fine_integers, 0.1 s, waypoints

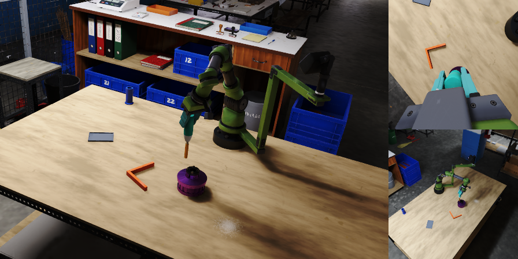R 346 264 276, 11 -38 -92, -96 -27 0, 36. Camera 853 1462 948, -36 -80 -47, -93 36 10
34579,26426,27644,22805,-17313,4714,3622

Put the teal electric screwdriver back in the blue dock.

34814,19254,28656,22749,-17320,4795,46
